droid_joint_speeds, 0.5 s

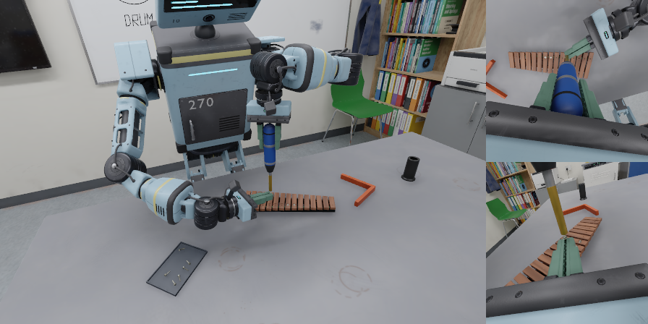R joints 62 20 -66 74 -47 52 -96, 449 67 87, -17 98 -13, 98 17 0, 2. L joints 111 25 -81 104 92 -99 44, 451 75 268, 0 0 -100, -57 -82 0, 34. Torso joints 449. Base. Camera 1058 -186 585, -84 25 -49, 32 95 -7

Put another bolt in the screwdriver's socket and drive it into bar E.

[0.00, 0.00, 0.00, 0.01, 0.00, 0.00, 0.01, 1.00, -0.02, 0.01, -0.01, 0.01, -0.02, 0.02, 0.00, 0.82, 0.000, 0.000, 0.000, 0.000]
